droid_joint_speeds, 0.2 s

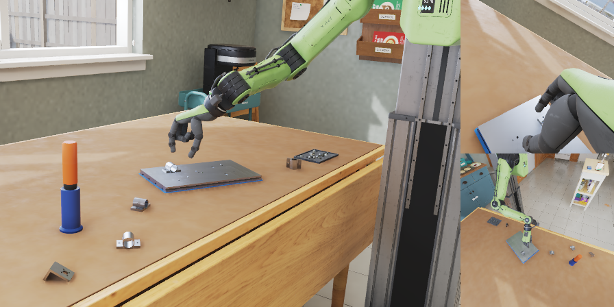R joints -9 44 92 -76 98, 393 -539 97, 16 -9 -98, 7 -99 10, 25, tips 15 19 124, 15 75 126, 7 43 74, -10 40 66. Torso joints 794. Base. Camera 1533 330 466, -82 -52 -25, -54 84 5

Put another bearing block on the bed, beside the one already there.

[0.00, 0.00, 0.01, -0.01, 0.00, 0.74, 0.000, 0.000, 0.000, 0.000, 0.000, 0.000, 0.000, 0.000, 0.000, 0.000, 0.000, 0.000, 0.000, 0.161, 0.000, 0.00]
